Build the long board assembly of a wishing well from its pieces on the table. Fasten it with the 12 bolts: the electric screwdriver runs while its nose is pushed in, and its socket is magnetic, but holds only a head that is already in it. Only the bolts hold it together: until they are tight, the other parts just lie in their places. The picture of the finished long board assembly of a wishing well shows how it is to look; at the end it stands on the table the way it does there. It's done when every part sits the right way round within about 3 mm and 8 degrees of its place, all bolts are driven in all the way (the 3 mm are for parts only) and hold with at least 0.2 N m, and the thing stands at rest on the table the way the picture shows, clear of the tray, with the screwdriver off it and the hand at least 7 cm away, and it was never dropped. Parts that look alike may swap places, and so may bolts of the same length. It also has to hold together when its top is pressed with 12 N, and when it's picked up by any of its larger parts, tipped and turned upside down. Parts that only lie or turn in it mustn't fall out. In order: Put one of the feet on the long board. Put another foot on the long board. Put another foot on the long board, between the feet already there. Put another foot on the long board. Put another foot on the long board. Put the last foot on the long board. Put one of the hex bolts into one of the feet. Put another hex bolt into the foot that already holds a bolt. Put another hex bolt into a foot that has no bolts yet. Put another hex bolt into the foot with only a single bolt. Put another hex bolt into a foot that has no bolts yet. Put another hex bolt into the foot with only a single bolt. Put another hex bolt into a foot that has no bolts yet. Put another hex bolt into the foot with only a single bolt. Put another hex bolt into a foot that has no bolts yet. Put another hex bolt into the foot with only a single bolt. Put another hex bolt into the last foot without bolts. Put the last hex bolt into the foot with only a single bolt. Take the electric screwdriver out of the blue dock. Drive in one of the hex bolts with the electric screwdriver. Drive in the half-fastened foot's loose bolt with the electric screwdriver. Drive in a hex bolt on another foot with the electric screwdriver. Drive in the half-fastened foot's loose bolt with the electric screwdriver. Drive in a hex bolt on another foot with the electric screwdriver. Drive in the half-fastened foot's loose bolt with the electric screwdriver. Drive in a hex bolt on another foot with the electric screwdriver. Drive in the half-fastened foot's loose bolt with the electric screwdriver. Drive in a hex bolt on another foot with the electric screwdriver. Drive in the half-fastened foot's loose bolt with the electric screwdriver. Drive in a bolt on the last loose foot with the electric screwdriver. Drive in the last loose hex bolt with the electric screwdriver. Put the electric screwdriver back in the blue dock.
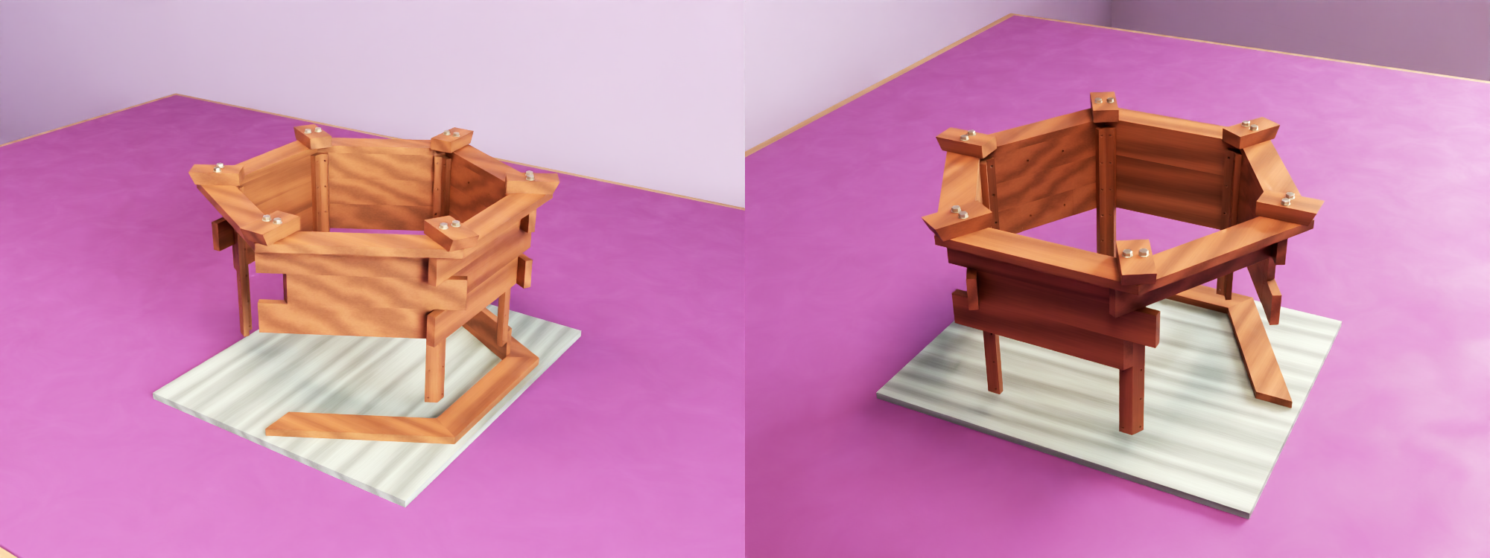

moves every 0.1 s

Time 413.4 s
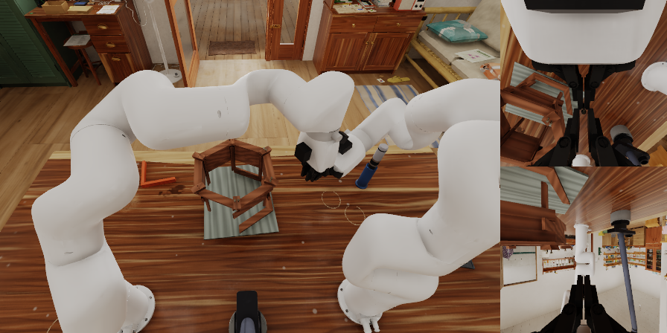C550 R544642360420531449554500416002e582561308 L539634356500600499554499416011e445570305

hold
hold
hold
hold
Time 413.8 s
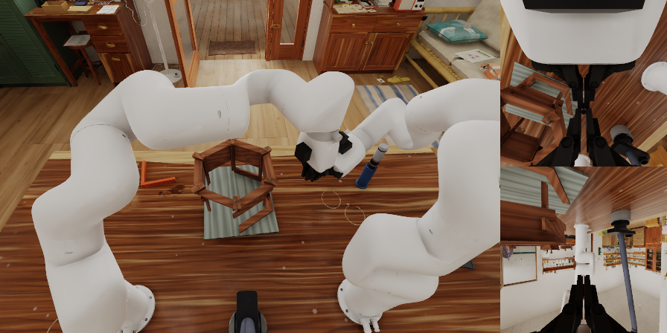C550 R544642360420531449554500416002e582561308 L539635356500600499554499416006e445570305

hold
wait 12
R500500500500500500514
R500500500500500500503
hold
